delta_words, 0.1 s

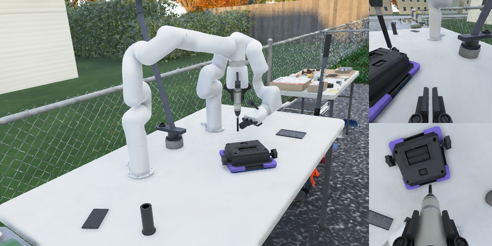R 230 376 1437, 0 100 1, -99 0 14, 34. L 288 576 1596, -81 27 -52, -54 0 84, 5. Camera 677, -2 32 95, 100 7 0

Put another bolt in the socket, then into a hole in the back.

R left 15 down 9 near 55 tipaway 0 close 34 L right 0 tipaway 0 open 3
